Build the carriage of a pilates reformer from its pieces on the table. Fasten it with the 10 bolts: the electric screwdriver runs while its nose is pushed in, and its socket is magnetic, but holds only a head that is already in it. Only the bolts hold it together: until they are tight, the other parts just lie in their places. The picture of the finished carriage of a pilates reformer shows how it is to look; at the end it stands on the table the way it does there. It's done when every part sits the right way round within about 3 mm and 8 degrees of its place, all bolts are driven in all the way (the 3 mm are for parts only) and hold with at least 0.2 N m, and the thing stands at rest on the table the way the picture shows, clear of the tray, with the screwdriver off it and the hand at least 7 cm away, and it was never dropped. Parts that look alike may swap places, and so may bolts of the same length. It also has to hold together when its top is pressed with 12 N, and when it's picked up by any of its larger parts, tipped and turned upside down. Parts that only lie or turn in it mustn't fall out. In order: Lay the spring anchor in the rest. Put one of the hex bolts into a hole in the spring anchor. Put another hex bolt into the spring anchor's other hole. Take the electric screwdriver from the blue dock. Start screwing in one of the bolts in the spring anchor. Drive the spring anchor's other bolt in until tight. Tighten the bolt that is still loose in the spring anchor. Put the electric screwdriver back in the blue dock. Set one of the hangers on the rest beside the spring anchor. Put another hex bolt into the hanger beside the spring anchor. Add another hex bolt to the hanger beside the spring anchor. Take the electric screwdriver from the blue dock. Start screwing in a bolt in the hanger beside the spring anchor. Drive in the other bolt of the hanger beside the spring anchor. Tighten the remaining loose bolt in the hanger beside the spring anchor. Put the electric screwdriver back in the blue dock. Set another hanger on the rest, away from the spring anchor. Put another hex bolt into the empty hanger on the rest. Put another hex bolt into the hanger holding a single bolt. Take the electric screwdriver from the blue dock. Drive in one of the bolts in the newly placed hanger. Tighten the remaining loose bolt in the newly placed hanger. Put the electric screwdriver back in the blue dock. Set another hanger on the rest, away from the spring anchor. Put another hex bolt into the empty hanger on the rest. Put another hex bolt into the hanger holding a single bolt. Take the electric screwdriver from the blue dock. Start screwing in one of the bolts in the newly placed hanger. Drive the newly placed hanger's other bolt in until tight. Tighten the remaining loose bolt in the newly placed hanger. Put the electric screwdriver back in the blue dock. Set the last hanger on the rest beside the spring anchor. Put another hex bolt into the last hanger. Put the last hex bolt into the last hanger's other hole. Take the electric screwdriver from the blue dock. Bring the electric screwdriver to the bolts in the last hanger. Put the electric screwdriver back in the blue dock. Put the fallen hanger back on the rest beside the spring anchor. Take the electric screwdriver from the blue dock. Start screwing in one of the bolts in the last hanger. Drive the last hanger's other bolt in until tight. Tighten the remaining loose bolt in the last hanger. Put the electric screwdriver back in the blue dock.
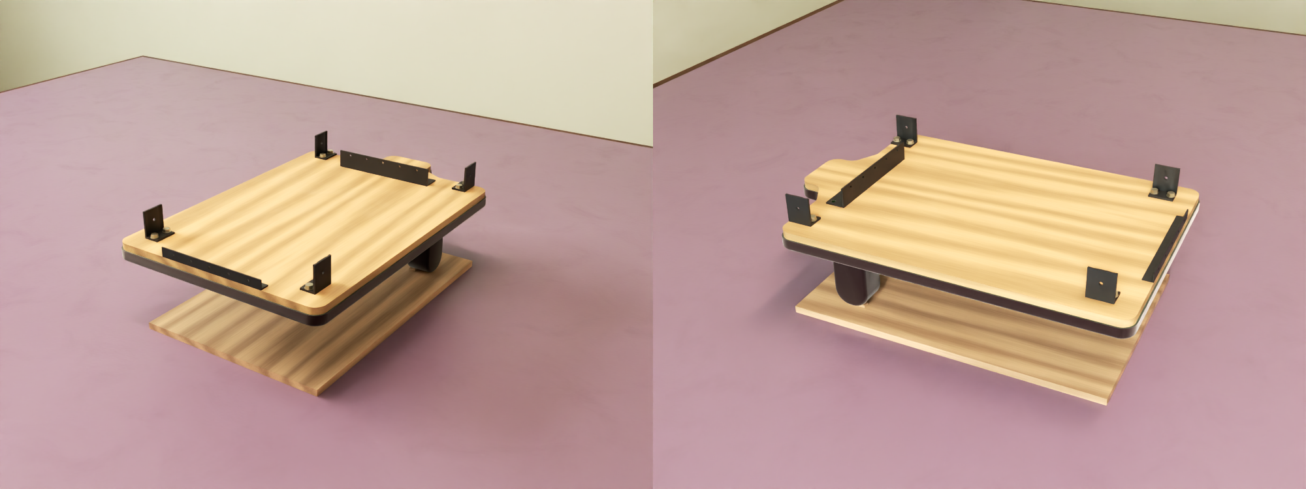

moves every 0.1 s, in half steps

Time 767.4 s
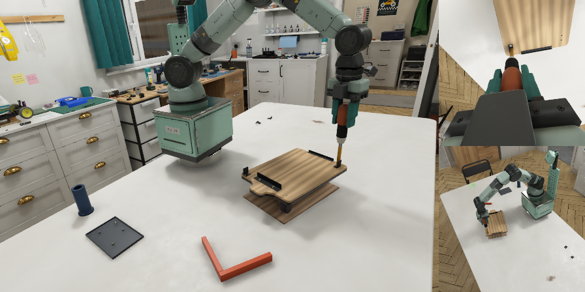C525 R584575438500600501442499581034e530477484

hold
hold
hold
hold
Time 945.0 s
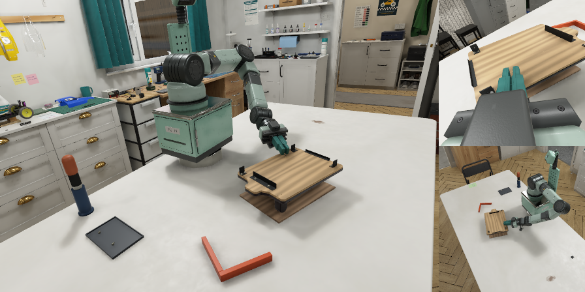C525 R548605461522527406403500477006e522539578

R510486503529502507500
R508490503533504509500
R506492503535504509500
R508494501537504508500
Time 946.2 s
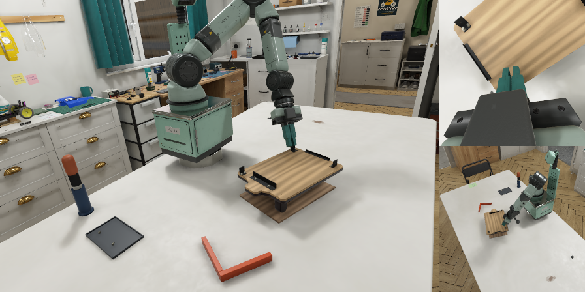C525 R554601462507588454401500484006e534481532

R510500505538504506500
R512500505538504506500
R510502505538502506500
R510502503538502506500
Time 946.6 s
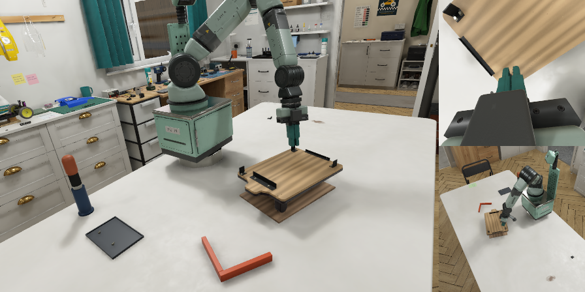C525 R556601463503598479401500486006e532475514

R508504505534502505500
R508504505530502505500
R506508505522502502500
R504508504514502501500
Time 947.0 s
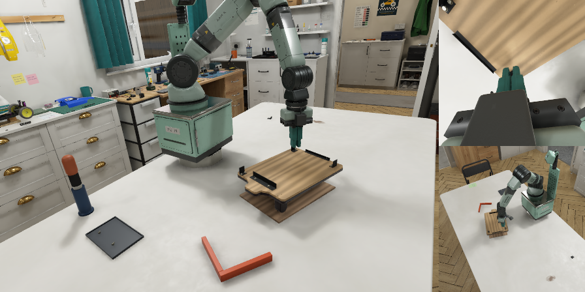C525 R557602464501600497401500487006e532475502

hold
R500502500
hold
hold
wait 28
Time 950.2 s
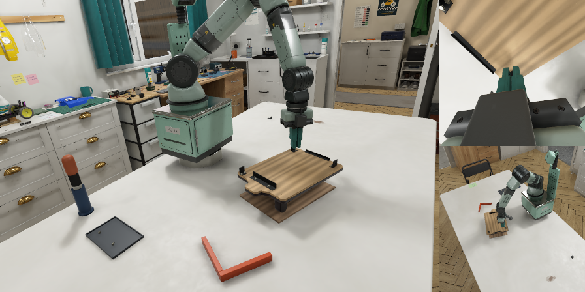C525 R558603464501600500401501488006e533475501

R500508502
R500514504
R498516504
R498514504
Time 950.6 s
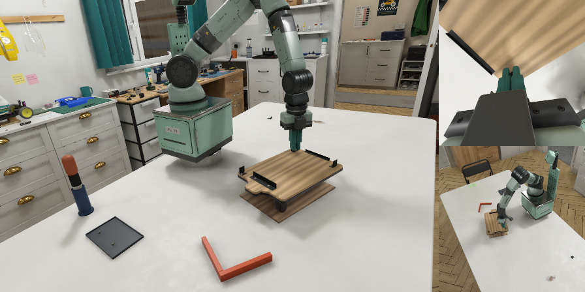C525 R557606465501600500401500488006e534477500

R500510502
R500506502
hold
hold
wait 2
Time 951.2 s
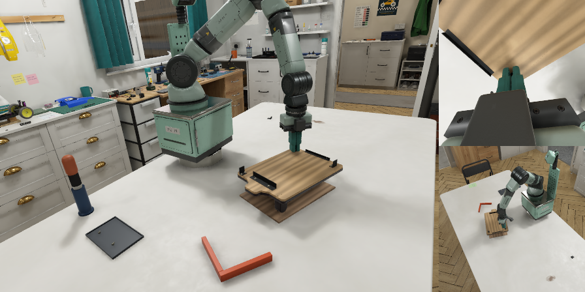C525 R557607465501600500401501488006e534477499

Re495498485
hold
R500502500
R500502500498500500500
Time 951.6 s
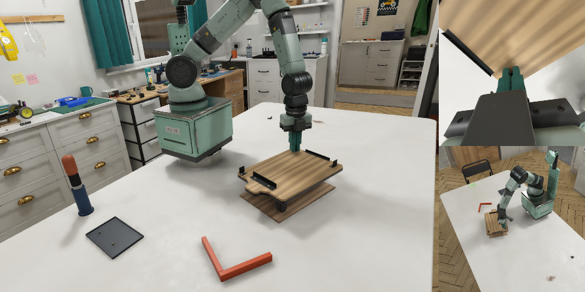C525 R557607465501600499401501488006e534477497

R500504500
hold
R500504500
R500504500
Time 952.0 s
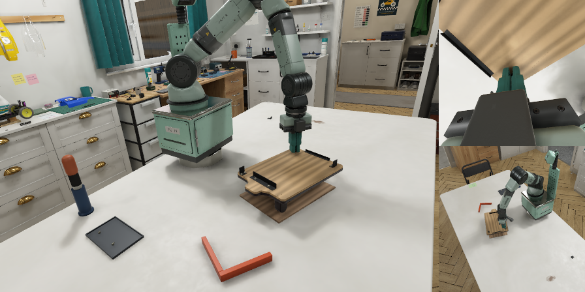C525 R557608465501600499401500488006e534477498

hold
hold
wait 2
Re495496485
hold
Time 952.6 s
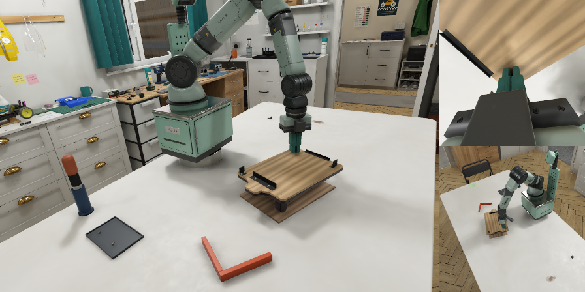C525 R557608465501600499401500488006e534477497

hold
hold
R500502500
R500504500
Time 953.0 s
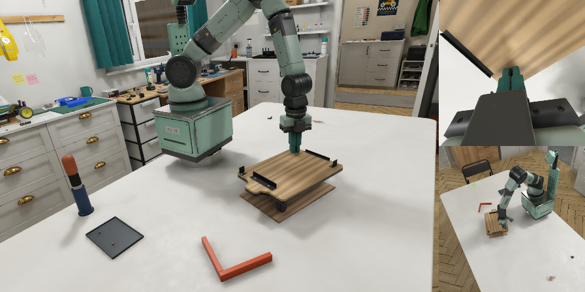C525 R557608465501600499401500488006e534477496

R500504500500500500514
R500502500500500500505
R500500500
hold
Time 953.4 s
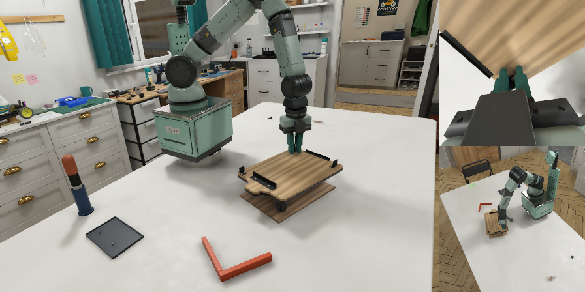C525 R557609465501600499401500488011e534477495

R500496500
R500490500
R500478500
R500464498
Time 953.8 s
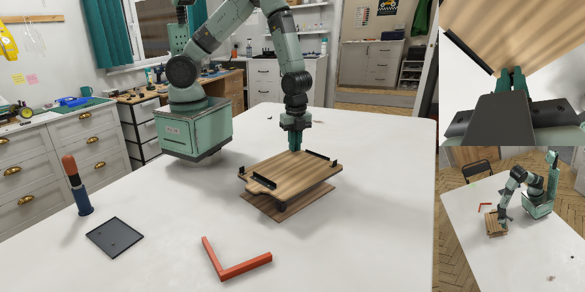C525 R557606465501600499401501488011e533476496

R500466496
R500482498
hold
R500500500
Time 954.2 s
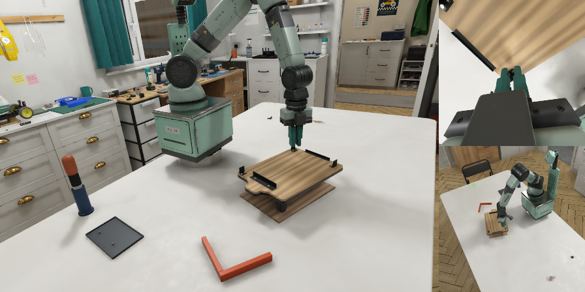C525 R557602465501600499401501488011e531473498

hold
Re494496483
hold
hold
